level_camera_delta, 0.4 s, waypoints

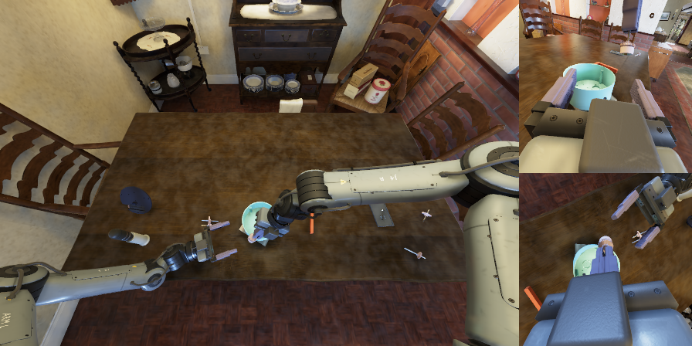R -5 612 94, -44 87 -20, -89 -39 24, 3. L -112 694 95, 94 0 33, 33 3 -94, 94. Base. Head 0 62. Camera 846, 0 88 47, 100 0 0

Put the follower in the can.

R537502487534435496497 L500500500
